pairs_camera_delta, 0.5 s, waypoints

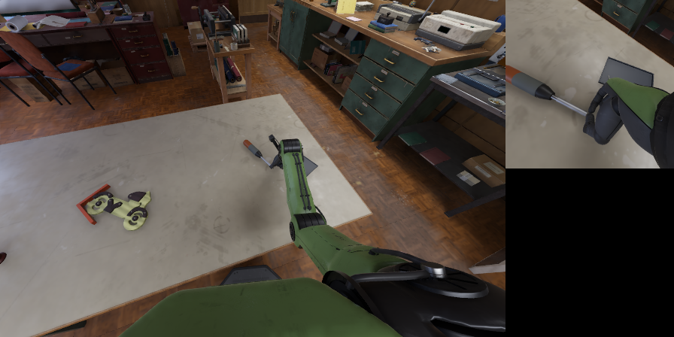R 98 -6 824, -51 55 67, 66 -25 71, 0, tips 18 38 106, 19 56 107, 7 45 65, -11 43 57. Base. Head -5 54. Camera 1446, 0 -59 -81

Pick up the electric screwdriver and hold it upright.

position x=+1 y=-27 z=-37 rotation rx=+1.4 ry=-0.4 rz=-0.9 grip=+6 thumb thumb_x=+0 thumb_y=-5 thumb_z=+1 index index_x=-1 index_y=+6 index_z=+0 middle middle_x=-1 middle_y=-1 middle_z=+9 ring ring_x=+0 ring_y=-2 ring_z=+9 | base forward=+0 left=+0 turn_left=+0.0
